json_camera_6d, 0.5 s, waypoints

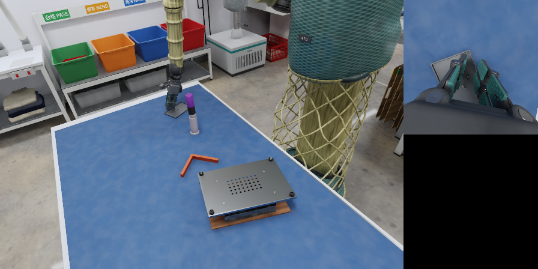R -186 -170 1531, -22 82 53, -26 -57 78, 25. Base. Camera 831, -9 -78 -61
{"arm": {"position": [-0.186, -0.170, 1.531], "rotation": [-0.940, -0.039, -0.338, -0.256, -0.573, 0.779], "gripper": 0.025}, "base": [0.000, 0.000, 0.000]}

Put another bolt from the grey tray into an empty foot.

{"arm": {"position": [-0.186, -0.160, 1.540], "rotation": [-0.940, -0.039, -0.338, -0.256, -0.573, 0.779], "gripper": 0.013}, "base": [0.000, 0.000, 0.000]}
